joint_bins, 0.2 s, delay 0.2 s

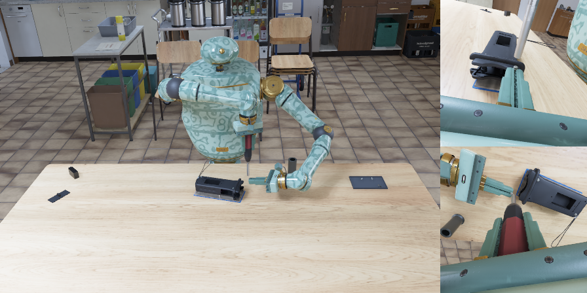R joints 125 -11 -102 76 -92 98 -147, 430 126 237, -2 -1 -100, 34 -94 0, 30. L joints 50 50 -61 87 -60 85 -127, 432 141 74, -26 -95 -16, -97 26 0, 2. Torso joints 245. Base. Camera 1936 128 1078, -87 -7 -48, -6 100 -4

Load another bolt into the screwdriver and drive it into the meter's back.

126 126 127 127 127 126 129 0 128 128 128 128 128 128 128 0 128 128 128 128
